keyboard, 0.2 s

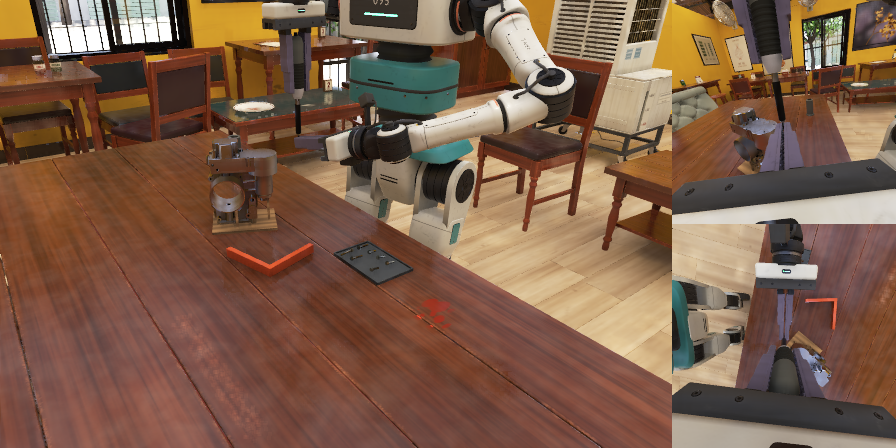R -83 226 1130, 1 100 0, -75 0 -66, 30. L -75 349 1124, -73 20 66, 67 -1 74, 3. Base. Camera 553, 0 44 90, 100 -1 0

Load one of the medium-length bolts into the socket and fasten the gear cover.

R> w1 e24 x30 L> x3
